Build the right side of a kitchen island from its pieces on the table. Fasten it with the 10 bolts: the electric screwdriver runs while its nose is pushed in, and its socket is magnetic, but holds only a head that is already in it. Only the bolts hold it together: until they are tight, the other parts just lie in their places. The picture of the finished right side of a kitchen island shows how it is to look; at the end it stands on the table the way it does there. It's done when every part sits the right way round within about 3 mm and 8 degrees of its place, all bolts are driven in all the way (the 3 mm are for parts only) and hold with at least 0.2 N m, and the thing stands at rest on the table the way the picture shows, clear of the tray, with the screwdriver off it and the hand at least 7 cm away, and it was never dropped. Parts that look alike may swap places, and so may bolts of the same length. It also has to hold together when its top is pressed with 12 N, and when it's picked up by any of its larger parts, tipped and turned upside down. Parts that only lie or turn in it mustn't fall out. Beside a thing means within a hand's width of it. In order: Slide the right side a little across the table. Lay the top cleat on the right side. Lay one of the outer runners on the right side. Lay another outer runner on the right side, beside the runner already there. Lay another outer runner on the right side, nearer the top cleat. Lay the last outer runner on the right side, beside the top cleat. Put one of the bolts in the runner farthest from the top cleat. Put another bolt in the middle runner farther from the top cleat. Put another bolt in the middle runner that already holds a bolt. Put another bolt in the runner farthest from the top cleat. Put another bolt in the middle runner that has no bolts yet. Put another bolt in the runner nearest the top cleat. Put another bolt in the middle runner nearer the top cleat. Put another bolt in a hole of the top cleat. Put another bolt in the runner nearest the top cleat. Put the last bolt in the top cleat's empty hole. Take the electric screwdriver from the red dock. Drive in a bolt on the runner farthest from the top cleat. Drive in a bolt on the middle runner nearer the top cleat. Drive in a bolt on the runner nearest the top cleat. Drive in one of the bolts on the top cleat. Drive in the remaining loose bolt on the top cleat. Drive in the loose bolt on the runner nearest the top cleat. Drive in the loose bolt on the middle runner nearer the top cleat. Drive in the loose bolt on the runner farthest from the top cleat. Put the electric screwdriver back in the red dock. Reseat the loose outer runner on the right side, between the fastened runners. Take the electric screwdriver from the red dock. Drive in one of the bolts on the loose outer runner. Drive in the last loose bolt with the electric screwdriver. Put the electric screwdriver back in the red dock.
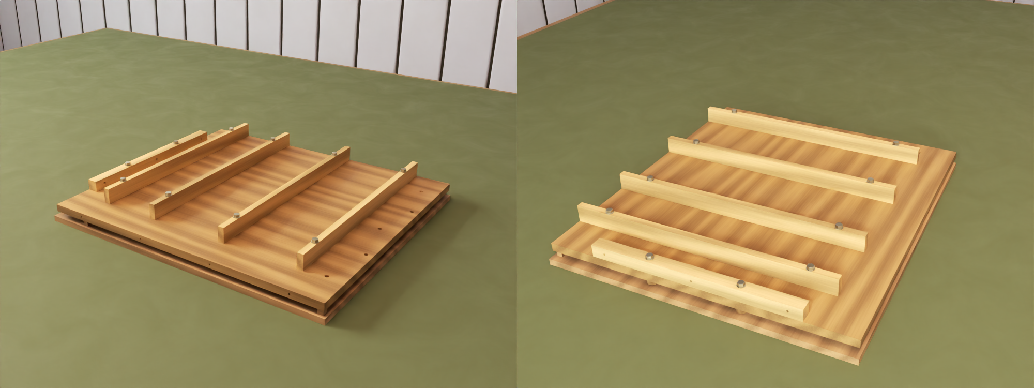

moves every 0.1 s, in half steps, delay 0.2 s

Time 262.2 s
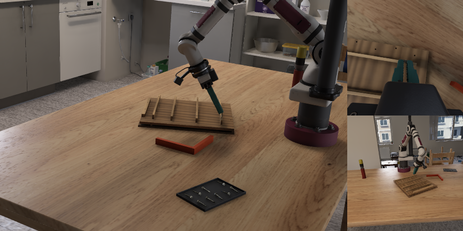C519 R548630635550586505506502400006

hold
R499500498
hold
hold
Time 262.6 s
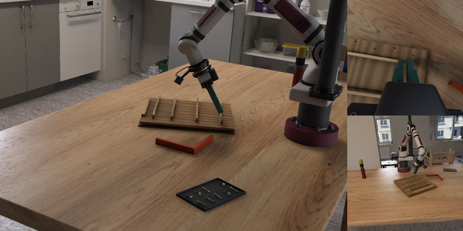C519 R548629634550587505506502400006

hold
hold
hold
R502500499
R502500499499500503500
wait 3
